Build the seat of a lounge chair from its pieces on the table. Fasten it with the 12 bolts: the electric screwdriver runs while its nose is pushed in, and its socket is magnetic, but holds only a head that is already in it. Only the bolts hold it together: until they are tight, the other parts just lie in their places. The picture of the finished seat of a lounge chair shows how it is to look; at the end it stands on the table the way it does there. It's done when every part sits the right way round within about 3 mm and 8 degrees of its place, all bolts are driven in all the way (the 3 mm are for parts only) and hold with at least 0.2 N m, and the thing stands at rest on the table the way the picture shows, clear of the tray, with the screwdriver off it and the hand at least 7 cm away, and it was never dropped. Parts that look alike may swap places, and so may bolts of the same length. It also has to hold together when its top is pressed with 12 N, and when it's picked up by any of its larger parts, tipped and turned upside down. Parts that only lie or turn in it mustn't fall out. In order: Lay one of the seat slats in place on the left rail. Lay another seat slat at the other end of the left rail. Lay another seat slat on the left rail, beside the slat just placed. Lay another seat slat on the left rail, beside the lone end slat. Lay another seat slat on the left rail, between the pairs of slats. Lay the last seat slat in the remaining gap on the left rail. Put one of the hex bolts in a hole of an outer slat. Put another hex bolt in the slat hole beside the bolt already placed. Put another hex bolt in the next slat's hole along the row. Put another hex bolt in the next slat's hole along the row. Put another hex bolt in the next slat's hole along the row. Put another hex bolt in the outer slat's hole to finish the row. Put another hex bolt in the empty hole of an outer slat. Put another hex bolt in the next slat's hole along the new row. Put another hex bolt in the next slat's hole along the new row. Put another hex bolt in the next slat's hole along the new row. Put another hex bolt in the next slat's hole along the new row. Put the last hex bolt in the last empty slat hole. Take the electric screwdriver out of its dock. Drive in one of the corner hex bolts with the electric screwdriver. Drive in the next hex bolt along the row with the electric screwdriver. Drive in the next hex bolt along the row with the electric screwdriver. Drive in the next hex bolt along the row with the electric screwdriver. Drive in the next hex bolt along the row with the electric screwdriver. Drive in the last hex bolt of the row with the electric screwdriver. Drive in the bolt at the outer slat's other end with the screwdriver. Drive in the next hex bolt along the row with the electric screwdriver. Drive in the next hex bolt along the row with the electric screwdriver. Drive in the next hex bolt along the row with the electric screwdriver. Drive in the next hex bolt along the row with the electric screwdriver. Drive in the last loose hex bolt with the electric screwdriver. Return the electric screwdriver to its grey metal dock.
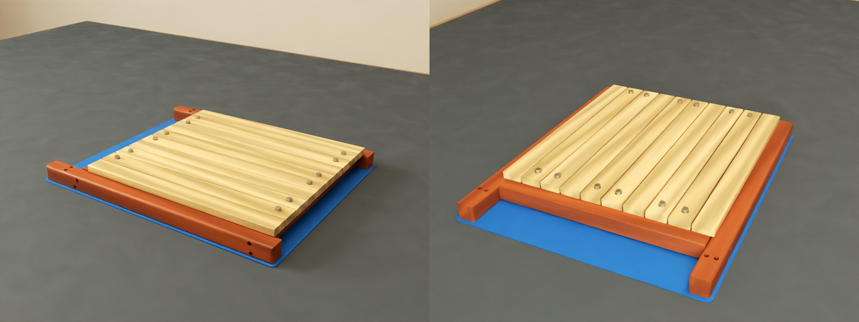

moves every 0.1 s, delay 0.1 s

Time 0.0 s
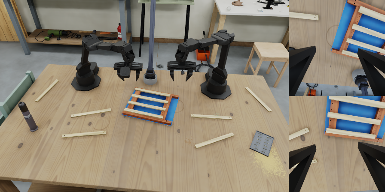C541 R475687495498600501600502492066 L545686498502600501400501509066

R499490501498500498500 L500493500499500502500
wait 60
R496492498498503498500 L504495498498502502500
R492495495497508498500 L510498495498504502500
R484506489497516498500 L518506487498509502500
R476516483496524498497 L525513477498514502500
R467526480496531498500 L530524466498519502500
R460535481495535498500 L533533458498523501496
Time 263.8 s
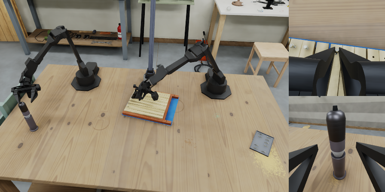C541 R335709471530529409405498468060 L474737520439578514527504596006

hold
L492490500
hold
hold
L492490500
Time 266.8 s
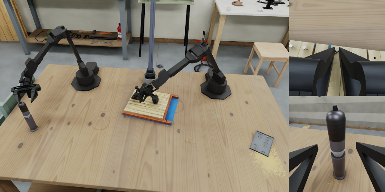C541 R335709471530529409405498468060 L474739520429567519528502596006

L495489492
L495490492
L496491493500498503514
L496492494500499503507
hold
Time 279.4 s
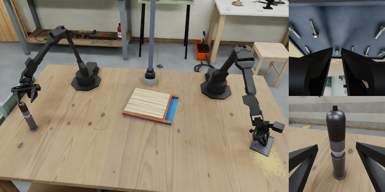C541 R335709471530529409405498468060 L660745430543583463569497572008

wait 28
L499498499
L499490496498500500500
L500478492496500499500
L497472495495500499500
L492469502496500500500
L483465510494500502500
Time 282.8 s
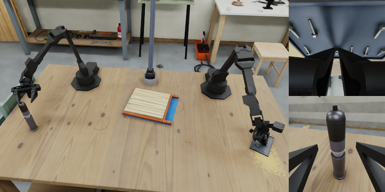C541 R335709471530529409405498468060 L661745430543583464568497573006

L473467520494500504500
L461468525492498506500
L450470528489497509500
L441472527488495511500
L436474525487495512500
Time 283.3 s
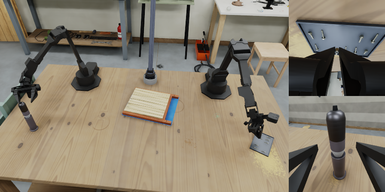C541 R335709471530529409405498468060 L651737438539583460566505575006

L433475524487493514500
L431475524486493515500
L431476523487492517500
L433477521487492518500
L433477520488492519500
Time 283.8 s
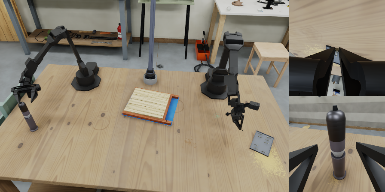C541 R335709471530529409405498468060 L622730449527582450552531579006

L433478519489492520500
L432480520490491521500
L431482521491491522500
L431482521492492523500
L431479519493493524500
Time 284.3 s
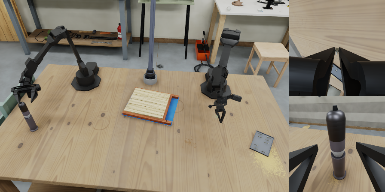C541 R335709471530529409405498468060 L598725456513581443531551580006

L431482520495493524500
L431487523497492524500
L429488525498493524500
L428488528499494524500
L428489530501494523500
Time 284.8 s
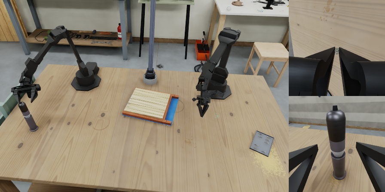C541 R335709471530529409405498468060 L570723466494580441500560580006

L428489532503494523500
L429490533504494522500
L431491534505494521500
L433492536506495520500
L433493539507495519500
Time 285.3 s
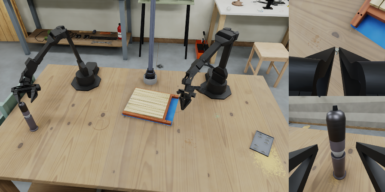C541 R335709471530529409405498468060 L544722480477579444475551582006

L434493542508495519500
L436493543508495518500
L437495544508495517500
L438496544509495517500
L438497544509496516500
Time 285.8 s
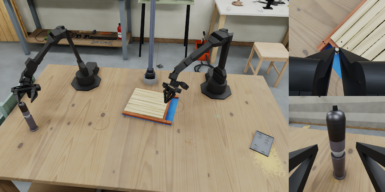C541 R335709471530529409405498468060 L521723496464579451457533584006

L438497544509496515500
L439498544509496514500
L439498544509496513500
L440498542508496513500
L440498539507496512500
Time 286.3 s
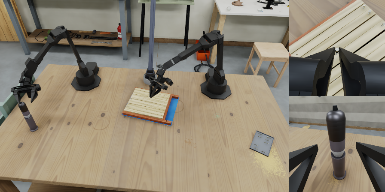C541 R335709471530529409405498468060 L499726513454578458447514584006

L445498532505496510500
L451499524503497508500
L461498516502498507500
L471497509
L480495506
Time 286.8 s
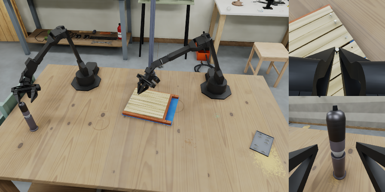C541 R335709471530529409405498468060 L481730523449577461442503582006

L485494504
L488493504
L489492504
hold
hold
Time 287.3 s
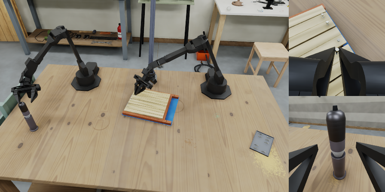C541 R335709471530529409405498468060 L478732524449576461442503581006

hold
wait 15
L491491504
L489493505
L487495507
L486495509
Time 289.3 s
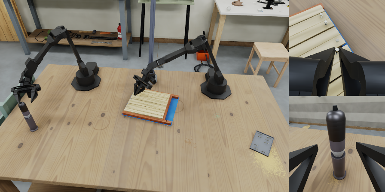C541 R335709471530529409405498468060 L477733524449576461442502581006

L487494509
L488493508
L490492505
L492492503
L493491501
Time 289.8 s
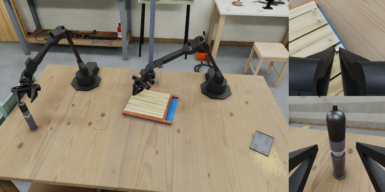C541 R335709471530529409405498468060 L475736526449576461442503581006

L492491501
hold
hold
L492490501
hold
L492491501
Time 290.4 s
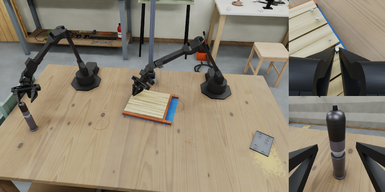C541 R335709471530529409405498468060 L474736526448576461442503581006

hold
L493491502
L494491502500500502500
L495492502
L496492502501499502500
hold
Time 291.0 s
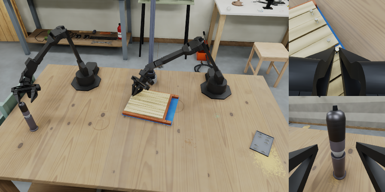C541 R335709471530529409405498468060 L474736526449576461441502581006

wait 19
L497488500
L498479498500500503500
L501474496499500504500
L504470494
L506468493500500505500
L505470493
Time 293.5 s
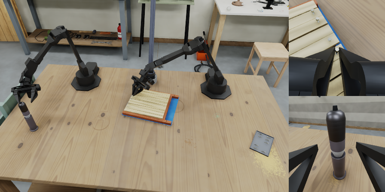C541 R335709471530529409405498468060 L475735526449576461441503581006

L501478495
L495486500500500504500
L491490504500501503500
L490491504
hold
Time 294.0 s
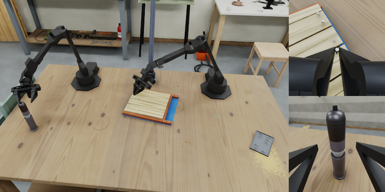C541 R335709471530529409405498468060 L476733525448576461441502581006

hold
hold
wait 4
L493489504
L492491504
L491492505
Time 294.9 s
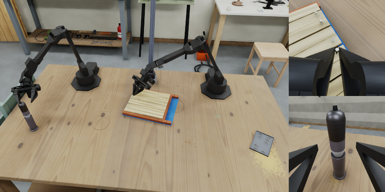C541 R335709471530529409405498468060 L476734525448576461441502581006

L491492505
L491491505
L492491504
L492491504
L492491503
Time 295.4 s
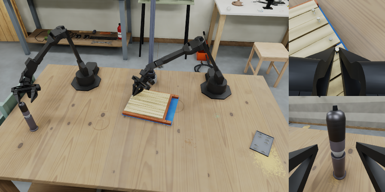C541 R335709471530529409405498468060 L475736526449577461442502581006

hold
L492490503
hold
L492490503
L491490503
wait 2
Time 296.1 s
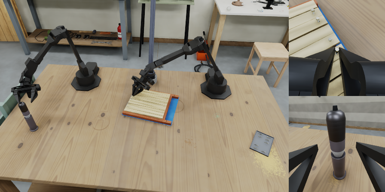C541 R335709471530529409405498468060 L474736526448576461442502581006

L494491503500500503500
hold
L495492503501499502500
hold
L496492503
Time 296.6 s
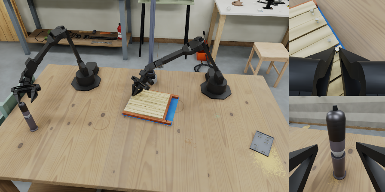C541 R335709471530529409405498468060 L474736526448576461441501581006

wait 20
L497485501500500503500
L498477497499500504500
L502472495
L505469494499501504500
L507469494
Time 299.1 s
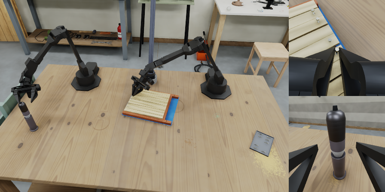C541 R335709471530529409405498468060 L475735526449576461441502581006

L505472494499501504500
L500480498
L494487503499501503500
L492490504
L492491505500501503500
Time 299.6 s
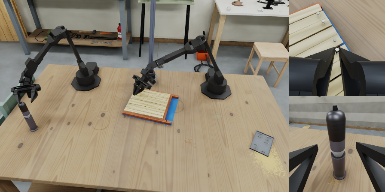C541 R335709471530529409405498468060 L477733525448576461441502581006

hold
L492490504
hold
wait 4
L492489503
L490491504
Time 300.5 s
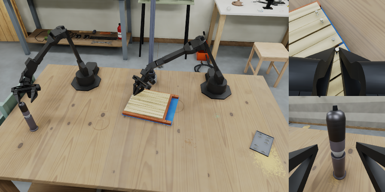C541 R335709471530529409405498468060 L476734525449576461442502581006

L489492504
L489492505
L490491505
L491491504
L492491503
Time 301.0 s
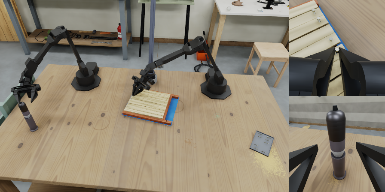C541 R335709471530529409405498468060 L475736526449577461442502581006

L492490503
L492490502
L492491503
L491491503
hold
hold
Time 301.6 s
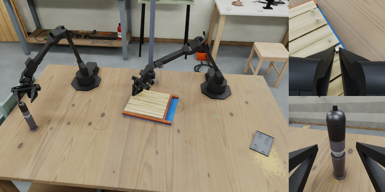C541 R335709471530529409405498468060 L474736526448576461442502581006

L493491503
hold
L494491503500500502500
L495491503
L495490503501499502500
hold
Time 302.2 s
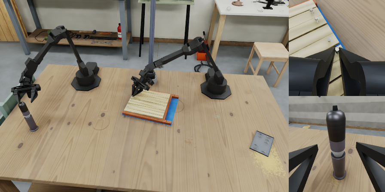C541 R335709471530529409405498468060 L474737526449576461441502581006

L496490503
hold
hold
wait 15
L496489503500500503500
L496483504498501506500
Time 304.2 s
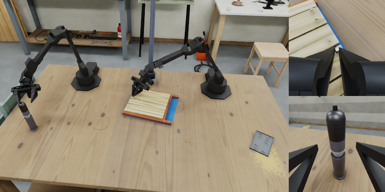C541 R335709471530529409405498468060 L474737526449577461440502580006

L496479504495501510500
L497479505492502513500
L497478506490503515500
L498482506491504514500
L498488505492504511500
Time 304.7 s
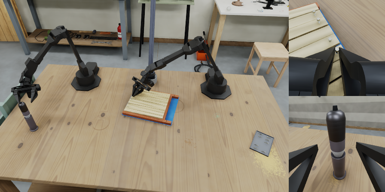C541 R335709471530529409405498468060 L474737527441567455440501580006

L499493501
L499496497496502504500
L499496496
L499496495499500501514
L499496495500499501507
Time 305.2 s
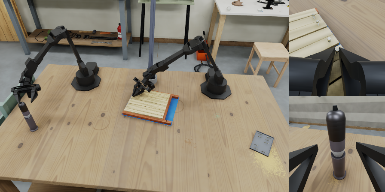C541 R335709471530529409405498468060 L474738527437562454442502581006

hold
hold
L499494497500500501500
L498487500500500502500
L498479502499501503504
L501474505
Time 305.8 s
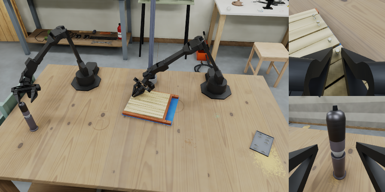C541 R335709471530529409405498468060 L474738527437562453442502582017

L503471507
L502469508
L501471508
hold
hold
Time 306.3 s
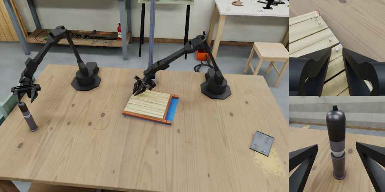C541 R335709471530529409405498468060 L476735528437562453442503582017

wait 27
L497479502
L498477498499500504500
L501473494499500503500
L508468487498500502500
L516465479496500500500
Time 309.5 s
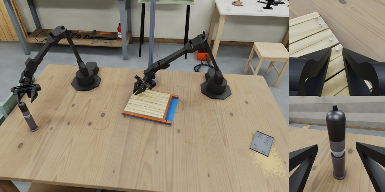C541 R335709471530529409405498468060 L477734528437562453443504582017

L527465467494499497500
L536467458492500495500
L543470450491500492500
L546473445490500491500
L547476443489501490500
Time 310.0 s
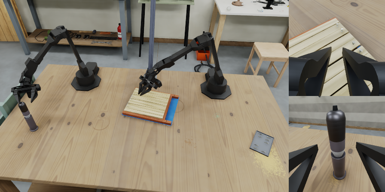C541 R335709471530529409405498468060 L489727516443564448445518582017

L548478443489501489496
L550479445489501488500
L551480446489501487500
L552481447489501487500
L553482447489501486500
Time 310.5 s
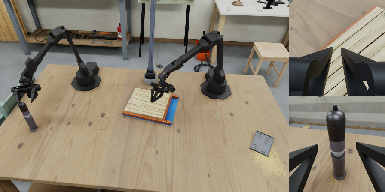C541 R335709471530529409405498468060 L507725496454566441453538579013

L556484448490501485500
L558485449490501484500
L560486452491502483500
L562486455492502483500
L562487458493502482500
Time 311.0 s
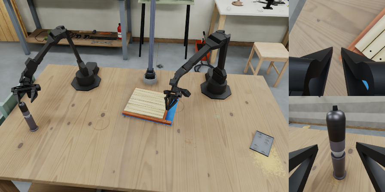C541 R335709471530529409405498468060 L531723475471568433471560574013

L562488461494502482500
L563489463495502481500
L565490465496502481500
L568491468497502480500
L569492471497503480500
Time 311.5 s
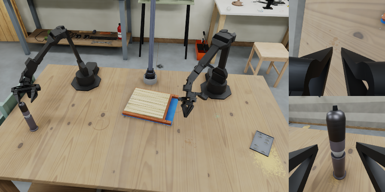C541 R335709471530529409405498468060 L556723460488571430494570571013

L570494474499503480500
L569494478500504479500
L570494481502504479500
L570494484503504479500
L572496486504505480500
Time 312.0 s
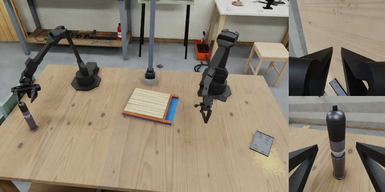C541 R335709471530529409405498468060 L584724452507573432522565572013

L573498488505505480500
L573503491508505480500
L573507493510506480500
L572507492510506481500
L573508492511506481500
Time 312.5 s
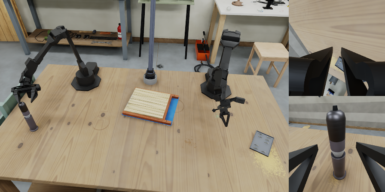C541 R335709471530529409405498468060 L612726448523576440547546576013

L572509494512507482500
L571510495513508483500
L571511494513508485500
L569514492513508487500
L563515490512507489500
